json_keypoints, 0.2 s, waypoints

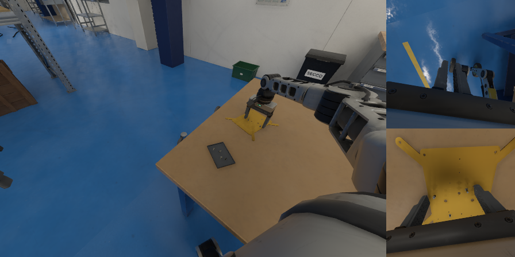R 478 -545 22, 0 0 -100, 94 33 0, 88. L 420 300 197, 0 0 -100, -1 -100 0, 12. Base. Head -25 45. Camera 114 -34 510, 64 -30 -71, -42 -91 0
{"right": {"points": [477.7, -545.4, 142.0, 426.7, -563.3, 21.9, 528.9, -527.0, 22.1]}, "left": {"points": [420.7, 299.5, 317.3, 420.0, 283.7, 197.3, 420.4, 315.9, 197.4]}, "base": [0.0, 0.0, 0.000], "head": [-0.431, 0.786]}

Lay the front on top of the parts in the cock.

{"right": {"points": [478.4, -545.7, 134.0, 427.6, -563.7, 13.9, 529.7, -527.4, 14.2]}, "left": {"points": [420.8, 299.5, 317.3, 420.0, 283.8, 197.2, 420.4, 316.0, 197.3]}, "base": [-0.3, 0.0, 0.000], "head": [-0.429, 0.785]}
